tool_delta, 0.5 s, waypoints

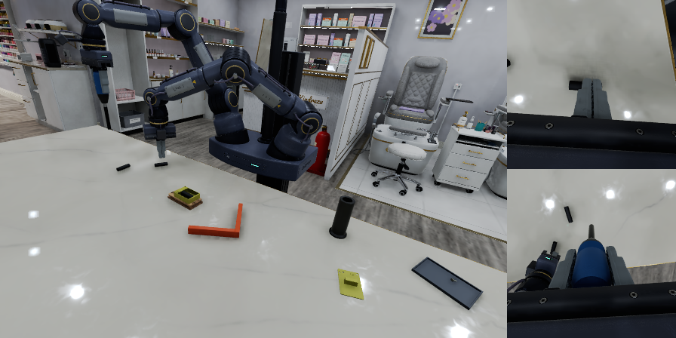R -513 150 869, 0 100 0, -82 0 57, 37. L -335 389 889, 0 100 0, 88 0 47, 0. Base. Camera 1192, 3 43 90, 100 -8 0

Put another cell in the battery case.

R500500499500500500463 L484494500500496500540 B500500500
